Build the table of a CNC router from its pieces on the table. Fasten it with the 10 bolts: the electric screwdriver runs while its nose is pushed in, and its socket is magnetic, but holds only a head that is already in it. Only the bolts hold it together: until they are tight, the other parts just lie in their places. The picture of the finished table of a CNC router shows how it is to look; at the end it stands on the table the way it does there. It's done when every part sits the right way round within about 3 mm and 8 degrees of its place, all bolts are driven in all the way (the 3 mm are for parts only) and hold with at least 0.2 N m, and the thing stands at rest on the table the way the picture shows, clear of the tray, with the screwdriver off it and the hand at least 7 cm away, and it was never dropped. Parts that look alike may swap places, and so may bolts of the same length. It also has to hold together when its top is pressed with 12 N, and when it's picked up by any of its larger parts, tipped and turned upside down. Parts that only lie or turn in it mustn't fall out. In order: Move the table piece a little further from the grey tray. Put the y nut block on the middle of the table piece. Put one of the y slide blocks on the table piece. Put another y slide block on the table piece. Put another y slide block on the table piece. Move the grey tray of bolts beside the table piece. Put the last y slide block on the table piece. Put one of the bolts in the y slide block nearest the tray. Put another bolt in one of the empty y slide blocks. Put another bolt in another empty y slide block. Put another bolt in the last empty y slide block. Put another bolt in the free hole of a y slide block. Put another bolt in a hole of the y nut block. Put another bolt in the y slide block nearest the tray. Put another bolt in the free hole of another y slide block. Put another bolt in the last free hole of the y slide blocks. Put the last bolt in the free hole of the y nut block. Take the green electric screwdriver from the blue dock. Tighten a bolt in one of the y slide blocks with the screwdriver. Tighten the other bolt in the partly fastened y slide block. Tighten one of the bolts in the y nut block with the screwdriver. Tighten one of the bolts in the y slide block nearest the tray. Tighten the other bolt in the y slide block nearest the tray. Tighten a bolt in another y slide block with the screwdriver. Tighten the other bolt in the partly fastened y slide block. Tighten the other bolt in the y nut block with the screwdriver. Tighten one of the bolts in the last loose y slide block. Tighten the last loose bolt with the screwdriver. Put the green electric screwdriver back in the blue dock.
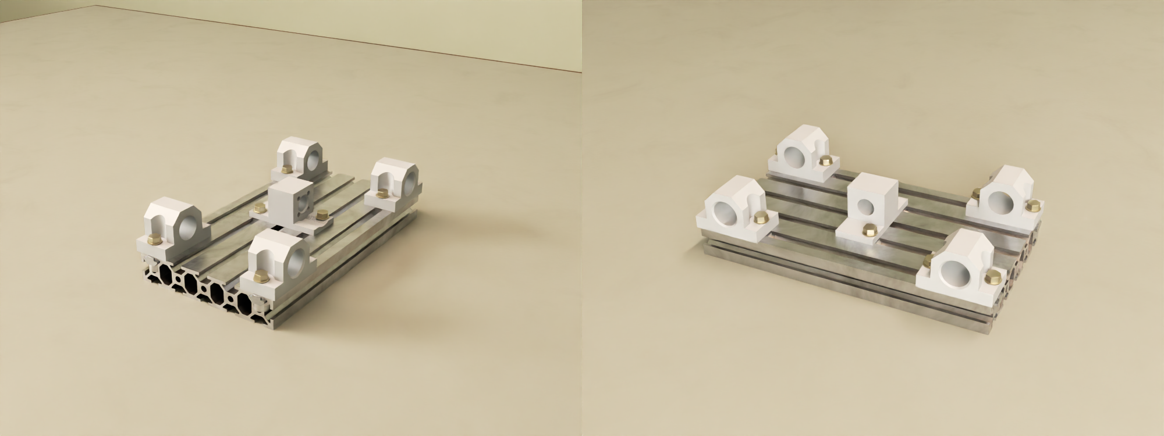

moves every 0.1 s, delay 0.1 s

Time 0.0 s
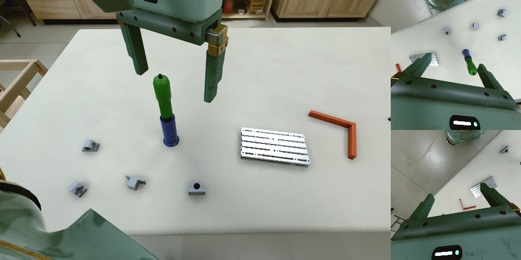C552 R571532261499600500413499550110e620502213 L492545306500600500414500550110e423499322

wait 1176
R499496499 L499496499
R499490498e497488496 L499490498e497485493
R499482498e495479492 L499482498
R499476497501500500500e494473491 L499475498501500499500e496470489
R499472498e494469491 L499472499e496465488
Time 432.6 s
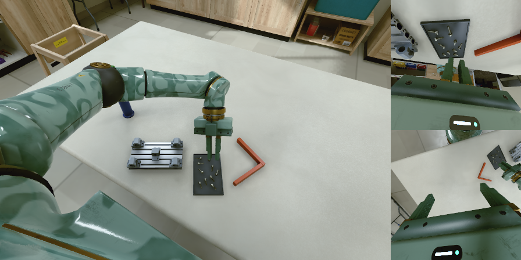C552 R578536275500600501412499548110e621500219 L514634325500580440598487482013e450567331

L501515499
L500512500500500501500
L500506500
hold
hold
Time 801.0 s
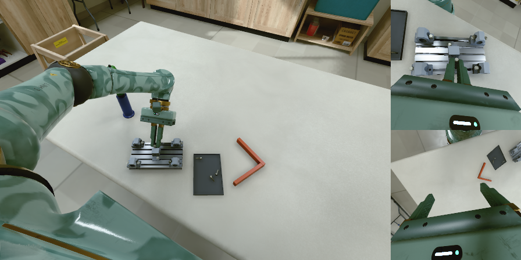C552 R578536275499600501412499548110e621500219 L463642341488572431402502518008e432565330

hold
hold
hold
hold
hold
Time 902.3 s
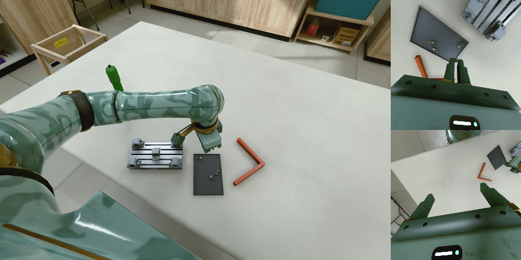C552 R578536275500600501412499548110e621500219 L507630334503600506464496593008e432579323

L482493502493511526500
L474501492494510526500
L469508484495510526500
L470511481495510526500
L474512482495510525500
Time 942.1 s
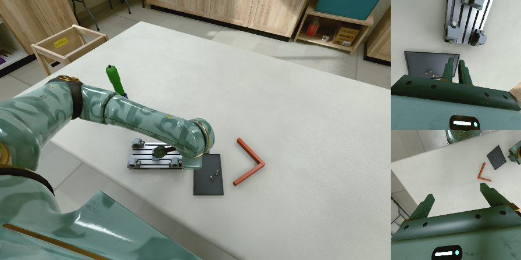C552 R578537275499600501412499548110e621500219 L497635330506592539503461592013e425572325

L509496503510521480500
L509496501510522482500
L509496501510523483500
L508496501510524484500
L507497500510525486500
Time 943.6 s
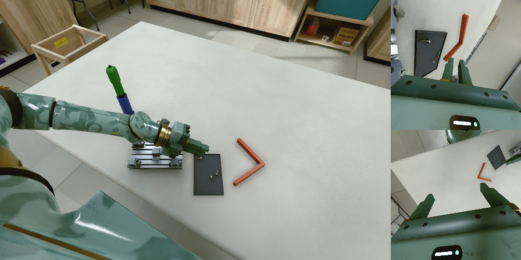C552 R578537277499600501413499549110e620501221 L509630333588546490547412511013e401567318

L501500496511527499500
L500500496511527501500
L499501497511527503500
L499501498511527504500
L499502498511527505500
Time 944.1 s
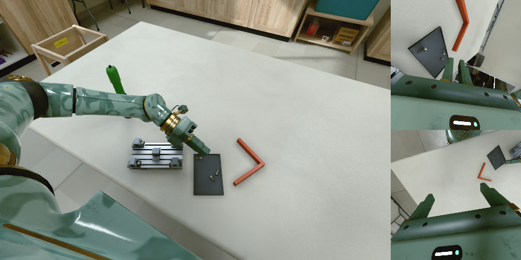C552 R578537277500600501413499549110e620501221 L510630331574553457543415469013e411568325

L498502498512527506500
L498502499512526508500
L498503501513526509500
L497503502513525510500
L497503502513524512500
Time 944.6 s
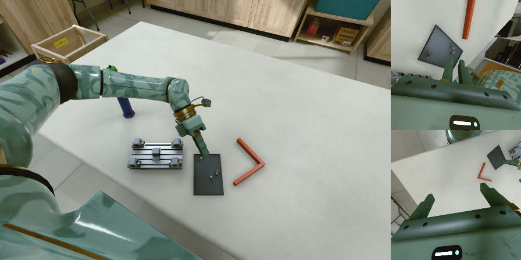C552 R578537277500600501413499549110e620501221 L509632331539572443528432432013e425563333

L497503502514523513500
L497502503514522514500
L496502504515521515500
L496502505515520517500
L496502505515518518500
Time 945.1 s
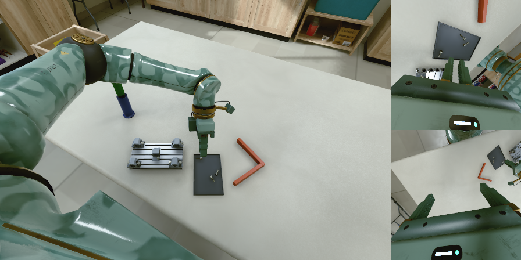C552 R578537277500600501413499549110e620501221 L507634332496590457509457410013e443555339

L497502505516517519500
L497502504517515520500
L496502505519512521500
L496502505518509520500
L498503504516507517500
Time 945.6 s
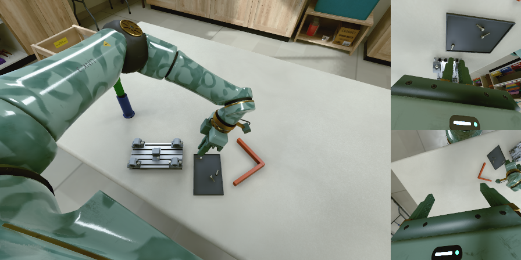C552 R578537277500600501413499549110e620501221 L504636335454588492493487401013e466547338

L499506502513505513500
L500511501507503507500
L500512500
L500507499
hold
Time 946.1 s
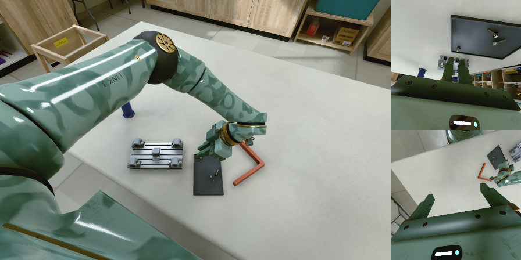C552 R578537277499600501413499549110e620501221 L504641337440580508487500401013e481550333

hold
hold
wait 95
L499502500
L498507500
L498511500
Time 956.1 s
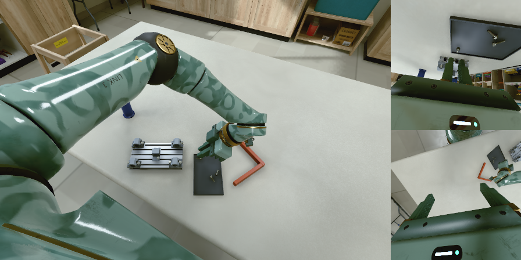C552 R578537277499600501413499549110e620501221 L504642337441580508487500401013e481551333

L498514500
L498514499
L499512499
L500508499
hold
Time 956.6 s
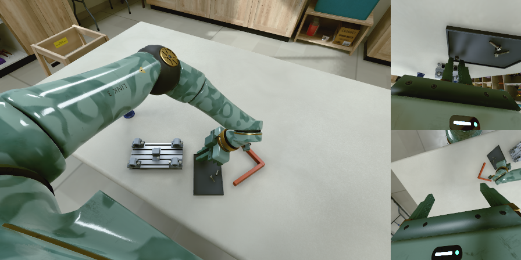C552 R578537277499600501413499549110e620501221 L503648336441580508487500401013e481556331

hold
L500500500500500500487
hold
hold
hold
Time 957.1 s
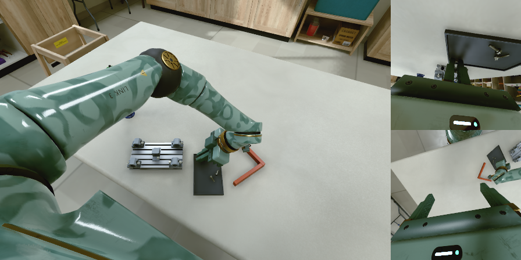C552 R578537277499600501413499549110e620501221 L503649336440580508488500401008e482556331

hold
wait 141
L500494500
L500486500
L499482499497499496500
L499483499493499491500
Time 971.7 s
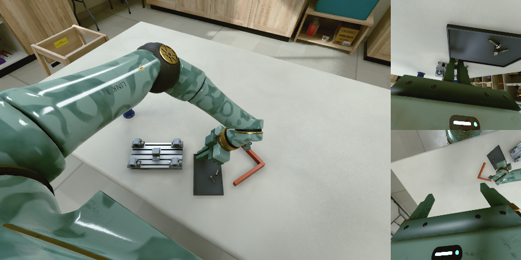C552 R578537277499600501413499549110e620501221 L504645336441581507487500401008e481554332

L499487499488498486500
L499490498485497481500
L498491498483496479500
L496489499482496478500
L493486500481497477500
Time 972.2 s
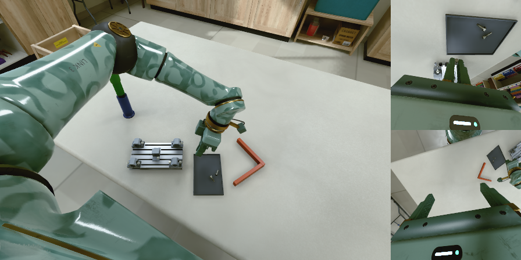C552 R578537277499600501413499549110e620501221 L503638336470594483489479403008e461549339

L490484501482497477500
L488484502482497478500
L487485502482497478500
L488486503481496477500
L488487503482496477500
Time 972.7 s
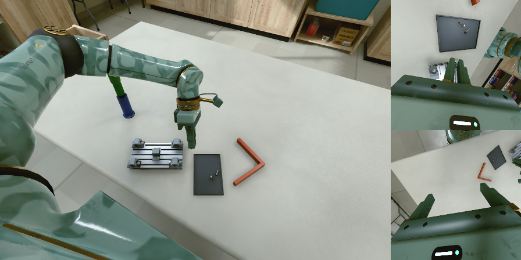C552 R578537277499600501413499549110e620501221 L498629337511587452479455413008e433550339

L485491506491494479500
L481496510505490483500
L478502512515487485500
L476507513518485486500
L477512513519484487500
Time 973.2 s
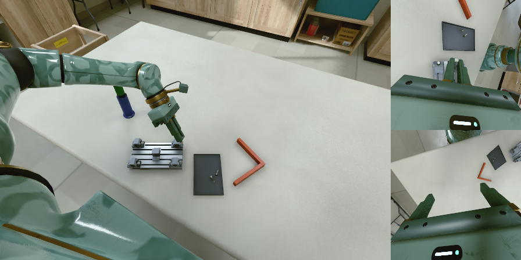C552 R578537277499600501413499549110e620501221 L488627342548579461479467408008e410553330

L480516514519484487500
L485516512518486488500
L490515508516488489500
L495516504511491493500
L498517502
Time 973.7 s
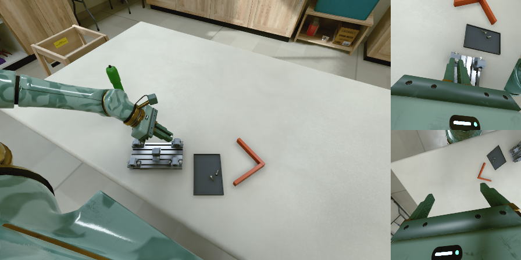C552 R578537277499600501413499549110e620501221 L479636348570572502502502400008e392553316

L500513500
hold
L500501499
hold
hold
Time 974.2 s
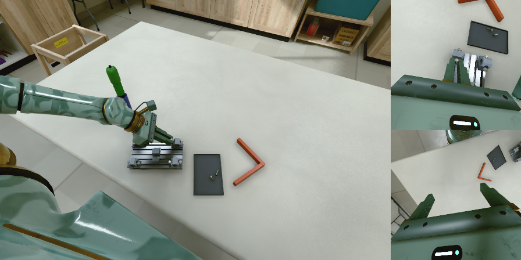C552 R578537277499600501413499549110e620501221 L479639348570572503503502400008e393554316

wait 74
L500500500
L500502500
L501503500
L501503500
hold
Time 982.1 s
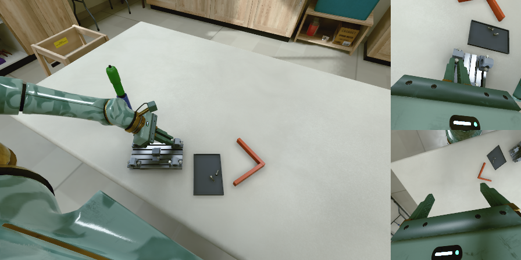C552 R578537277499600501413499549110e620501221 L479640349570572503502502400008e394555317

L500501500
hold
L500500500
hold
hold
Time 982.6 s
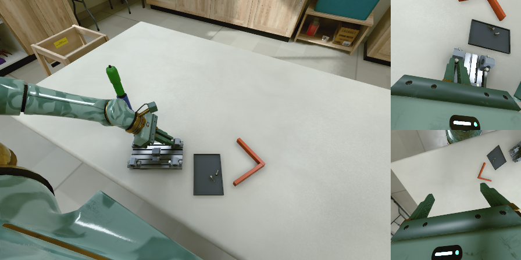C552 R578537277499600501413499549110e620501221 L479641349570572503502502400008e394556317

L500500499
hold
hold
hold
L501500500
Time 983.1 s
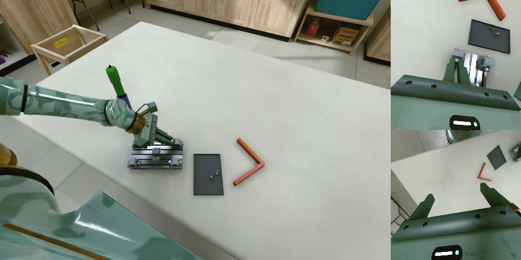C552 R578537277499600501413499549110e620501221 L479641349570572503502502400008e394556317

L500500500
hold
L499501500
L499501499
L499501499500500500500
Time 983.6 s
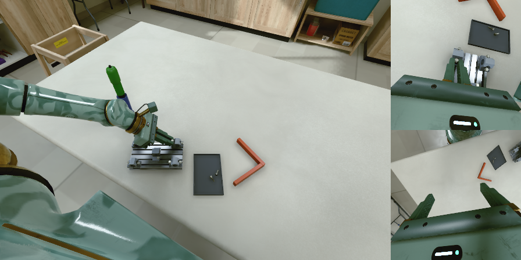C552 R578537277499600501413499549110e620501221 L479641349570572503502502400008e394556317

L499502499
L499503499
hold
hold
hold
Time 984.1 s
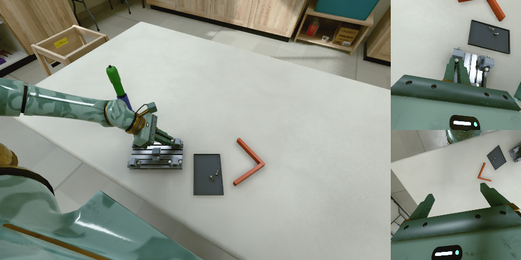C552 R578537277499600501413499549110e620501221 L479641349570571504502502400008e394556317

L500500500500500500500
hold
hold
hold
hold
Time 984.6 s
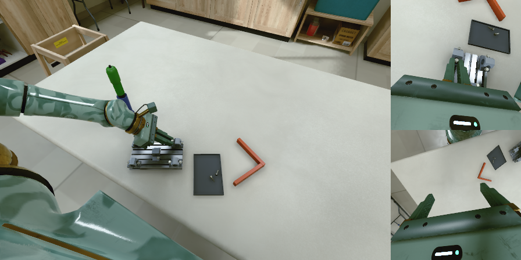C552 R578537277499600501413499549110e620501221 L479641348570571503502502400008e394556316

hold
hold
hold
hold
hold
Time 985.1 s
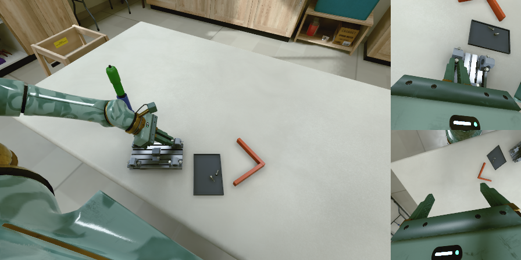C552 R578537277499600501413499549110e620501221 L479641349570571503502502400008e394556316

hold
hold
hold
hold
hold
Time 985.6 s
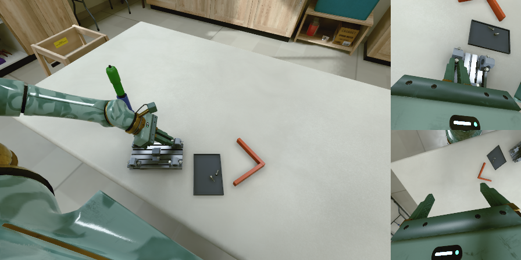C552 R578537277499600501413499549110e620501221 L479641349570571503502502400008e394556316

hold
hold
hold
hold
hold
